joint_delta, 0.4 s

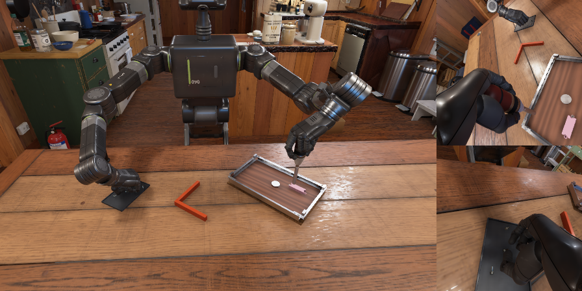R joints 77 32 -88 46 111 -103 -114, 484 -295 13, -17 -16 -97, -67 74 -1, 4, tips 18 33 106, 18 61 108, 7 43 74, -10 41 66, -21 39 60. L joints 73 34 -29 61 82 -104 -60, 576 280 223, 0 0 -100, -17 98 0, 28, tips 15 -24 124, 24 -67 126, 7 -67 125, -10 -43 56, -22 -42 51. Torso joints 250. Base. Camera 1194 1 658, -84 5 -54, 5 100 0

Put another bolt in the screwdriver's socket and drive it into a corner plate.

R490497504488499508491499t500500500i500500501m500500500r500500500l500500500 L501500500500500499501485t504468488i498520493m499514494r500500500l500500500 B500500500
